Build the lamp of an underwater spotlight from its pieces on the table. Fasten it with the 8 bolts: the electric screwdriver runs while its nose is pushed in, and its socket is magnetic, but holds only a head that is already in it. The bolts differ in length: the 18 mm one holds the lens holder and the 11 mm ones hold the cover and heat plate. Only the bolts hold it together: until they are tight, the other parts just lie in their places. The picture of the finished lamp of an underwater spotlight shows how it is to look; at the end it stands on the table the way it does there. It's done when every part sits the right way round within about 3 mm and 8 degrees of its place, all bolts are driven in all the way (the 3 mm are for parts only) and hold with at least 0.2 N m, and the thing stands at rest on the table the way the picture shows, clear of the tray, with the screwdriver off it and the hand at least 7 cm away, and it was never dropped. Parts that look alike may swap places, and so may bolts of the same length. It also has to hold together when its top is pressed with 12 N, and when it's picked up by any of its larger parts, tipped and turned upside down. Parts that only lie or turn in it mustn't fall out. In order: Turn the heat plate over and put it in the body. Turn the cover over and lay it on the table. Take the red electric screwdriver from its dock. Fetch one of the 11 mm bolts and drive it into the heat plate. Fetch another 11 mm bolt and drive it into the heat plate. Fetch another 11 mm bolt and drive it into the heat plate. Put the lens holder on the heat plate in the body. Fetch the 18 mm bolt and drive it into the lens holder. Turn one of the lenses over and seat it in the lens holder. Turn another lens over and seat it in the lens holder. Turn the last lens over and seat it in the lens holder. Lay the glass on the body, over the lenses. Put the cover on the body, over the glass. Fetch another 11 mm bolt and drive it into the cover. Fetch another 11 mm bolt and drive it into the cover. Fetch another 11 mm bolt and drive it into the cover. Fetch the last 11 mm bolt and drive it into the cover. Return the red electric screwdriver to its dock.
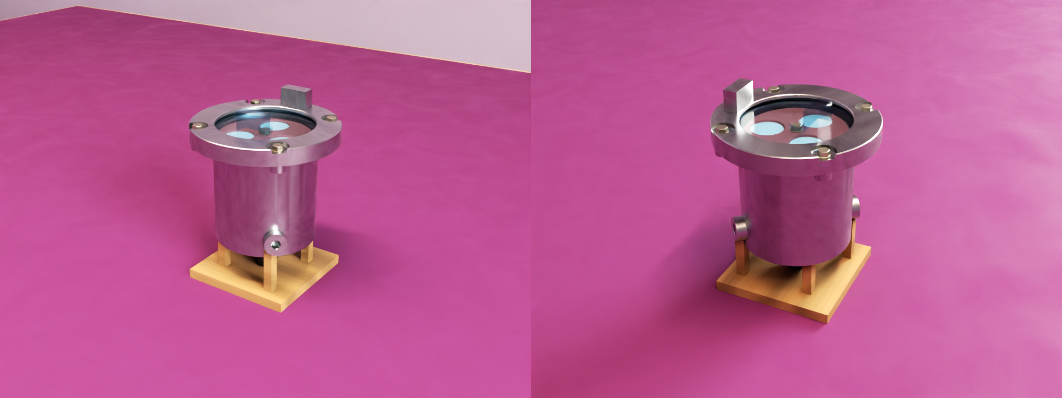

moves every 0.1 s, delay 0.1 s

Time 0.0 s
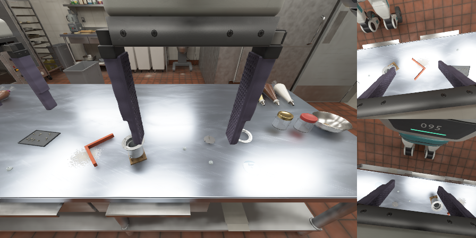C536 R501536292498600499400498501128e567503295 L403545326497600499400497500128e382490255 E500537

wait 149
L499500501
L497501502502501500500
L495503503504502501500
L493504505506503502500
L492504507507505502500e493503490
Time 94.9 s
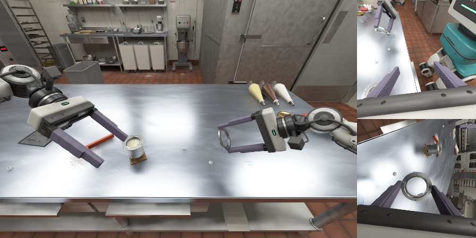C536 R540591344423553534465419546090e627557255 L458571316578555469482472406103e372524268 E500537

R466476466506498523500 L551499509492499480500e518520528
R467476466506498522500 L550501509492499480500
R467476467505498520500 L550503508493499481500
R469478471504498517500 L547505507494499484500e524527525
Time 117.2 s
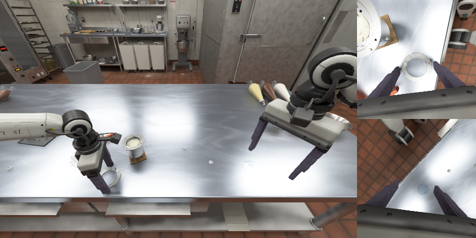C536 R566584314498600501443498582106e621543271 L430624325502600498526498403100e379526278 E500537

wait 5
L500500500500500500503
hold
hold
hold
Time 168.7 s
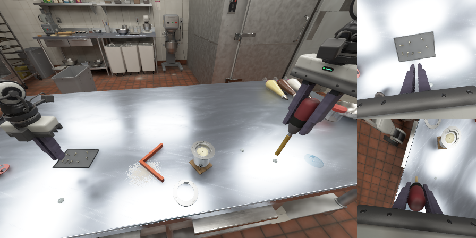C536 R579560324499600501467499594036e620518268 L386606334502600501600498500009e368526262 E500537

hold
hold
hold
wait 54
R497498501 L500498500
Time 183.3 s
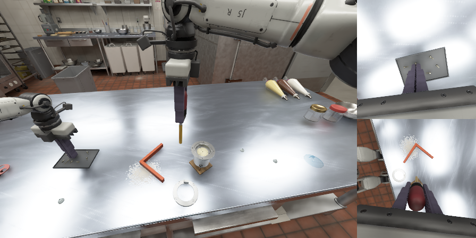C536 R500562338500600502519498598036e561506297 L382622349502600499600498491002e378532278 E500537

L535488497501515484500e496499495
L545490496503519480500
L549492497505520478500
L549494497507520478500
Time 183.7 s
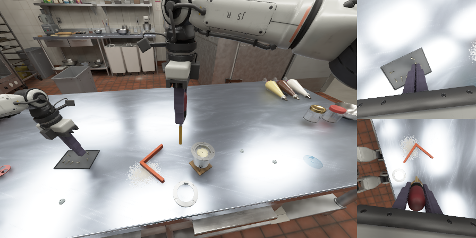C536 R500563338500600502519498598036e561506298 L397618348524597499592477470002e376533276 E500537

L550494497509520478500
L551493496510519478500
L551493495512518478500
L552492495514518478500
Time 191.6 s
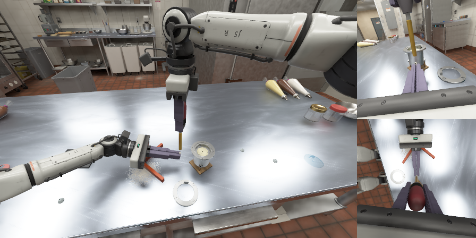C536 R500571338500600502519498598036e562510299 L500609340598519497497498400002e392571282 E500537

R500509500
R500505500e501499500
R500502500
hold
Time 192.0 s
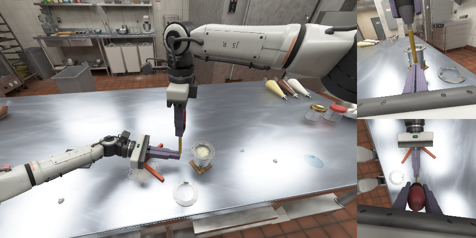C536 R500576338499600502519498598036e563512299 L500610340598520497497498400002e392571282 E500537

hold
R500500500
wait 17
R499500500
R498501500
R497501501
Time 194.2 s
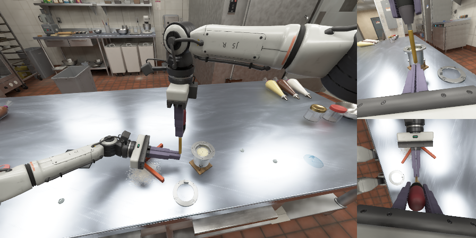C536 R500576338500600502519499598036e563512299 L500610340598520497497498400002e392571282 E500537

hold
R500500500500491501500
R502500499500473501500
R503500498500460501500
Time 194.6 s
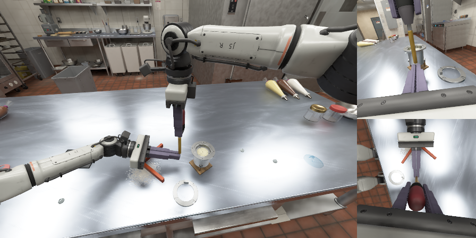C536 R500576338500600501513499599036e562512300 L500610340598520497497498400002e392571282 E500537

R502500499500455500500
R501500500500455500500
R500500500500455500500
R500500500500455500500
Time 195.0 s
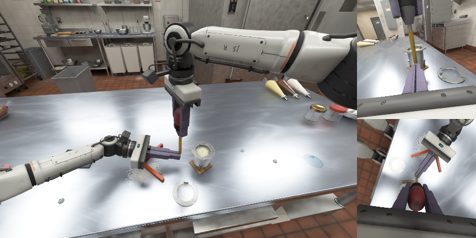C536 R501576339498600501450498587036e564515300 L500609340598520497497499400002e392571282 E500537

R500499500500455499500
R500499500500463499500
R500499500500481500500
hold
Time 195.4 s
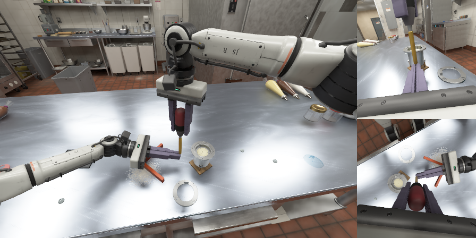C536 R501576339498600500408498539036e564517301 L500609340598519497497499400001e392571282 E500537

hold
hold
hold
hold
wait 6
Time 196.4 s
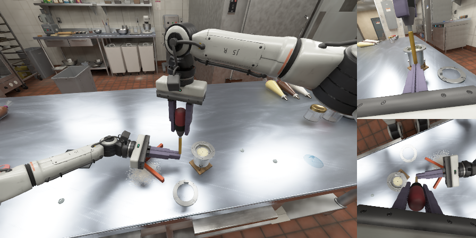C536 R501576340497600500406498535036e564517301 L500609340598519497497499400001e392571282 E500537

hold
hold
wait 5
R500498500
hold
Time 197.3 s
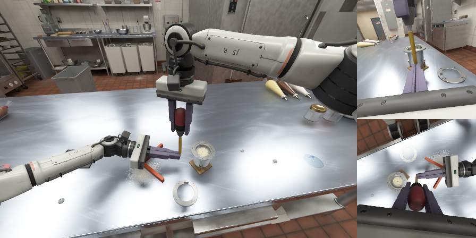C536 R501576340497600500406498535036e564517301 L500609340598519497497498400001e392571282 E500537

hold
R500498500
hold
hold
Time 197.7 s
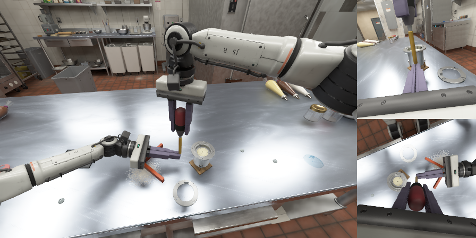C536 R501576340498600500406498535036e564517301 L500609340598519497497499400001e392571282 E500537

hold
hold
hold
hold
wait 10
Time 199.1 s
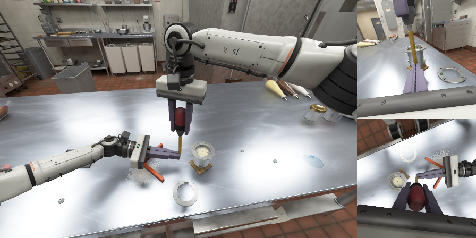C536 R501576340497600500406498535036e564517301 L500609340598519497497498400001e392571282 E500537

L500500500500500500540
L500500500500500500540
L500500500500500500540
L500500499500500500540
L500500499500500500540
L500500500500500500540
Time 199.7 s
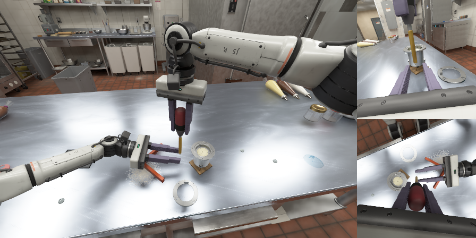C536 R501576340498600500406498535036e564517301 L500609340598519497497498400045e392571282 E500537

L500499500500500500520
L500499500
hold
hold
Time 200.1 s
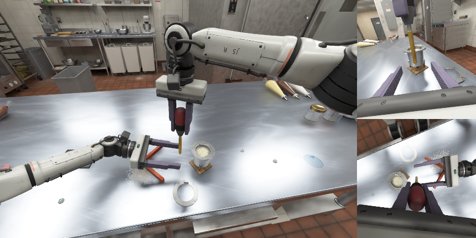C536 R501576340498600500406498535036e564517301 L500609340598519497497498400086e392571282 E500537

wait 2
R500495500
R501488499e498491497
R501481499
R503476500500501500500 L500500500
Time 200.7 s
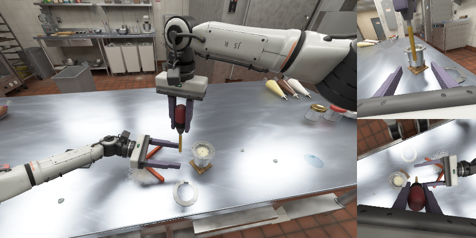C536 R501572339498600500407498535036e564515301 L500609340598519496497498400086e392571282 E500537

R509478502501502500500 L504500500
R520488505501504500500 L511500500
R530496506501506501500 L518500501
R534499507501506501500 L524499501501500499500e513502508
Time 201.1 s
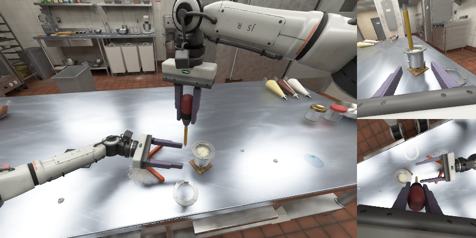C536 R507565341497600501408497540036e567511299 L503609340598519497497498400086e393571283 E500537

R532501507502506501500 L528499500501500498500
R526504506501505500500 L528499500
R519507504500504500500 L528501500
R509509502 L527502500500499499500
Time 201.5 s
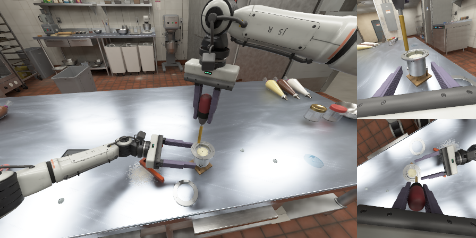C536 R520567343496600503412495547036e579513297 L515609340598517496497499400086e400573286 E500537

R502508500 L525503499
R499505500 L521503499500500500500
R499503500 L515502499
R500501500501500500500 L507501500
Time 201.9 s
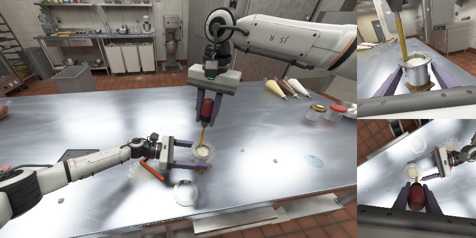C536 R521570344496600503412495548036e581514297 L526610340599517497497499400086e407576289 E500537

hold
hold
L500500499500500500460
L500500500500500500460
L500500500500500500460
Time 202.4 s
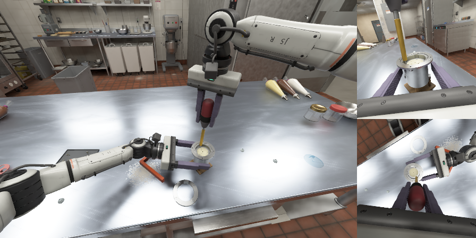C536 R521571344496600504412495548036e581515297 L527610340599517497497499400086e408576289 E500537

hold
L500499500500500500460
L499500500500500500490
L499500500500500500490
L500500500500500500490
hold
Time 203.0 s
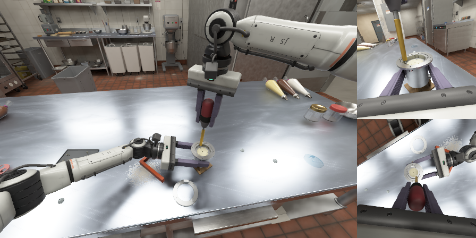C536 R521571344496600504412495548036e581515297 L527610340599517497497500400066e408576289 E500537

hold
hold
hold
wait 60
R500501501
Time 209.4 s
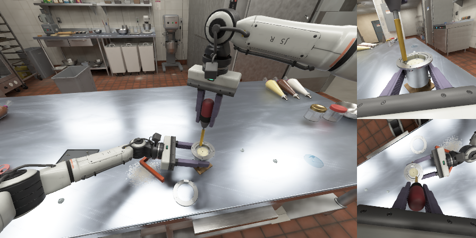C536 R521571344496600504412495548036e581515297 L527610340599517497497500400066e408576289 E500537

R499502501
R499502500
R499501499
R500501500
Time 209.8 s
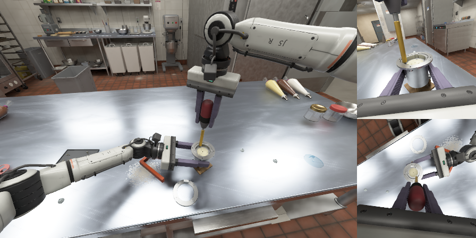C536 R521572344496600504412495548036e581515297 L527610340599517497497500400066e408576289 E500537

hold
R500500500
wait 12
R500500500
R500502500
R500504500
hold
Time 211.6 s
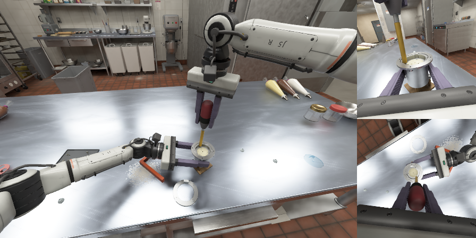C536 R521572344496600504412495548036e581515297 L527610340599517497497500400066e408576289 E500537

R500504500
R500505500
hold
R500503501
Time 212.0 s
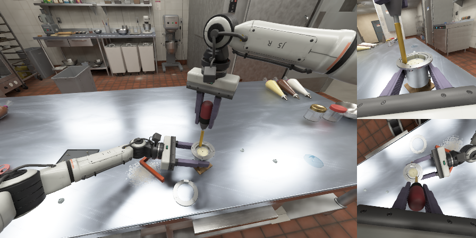C536 R521573344496600504412495548036e581516297 L527610340599517497497500400066e408576289 E500537

R500503500
R500504500
R500504500
R500505501
